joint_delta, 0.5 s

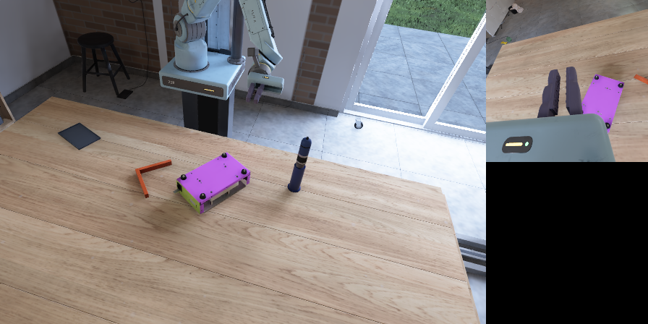R joints -54 38 -5 102 -129 62 -53, 578 399 360, 98 -1 -22, -1 -100 0, 11. Torso joints 572. Base. Camera 1326 542 825, -71 -14 -69, -26 96 7

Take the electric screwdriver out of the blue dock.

R500500500500500500500500 B500554500
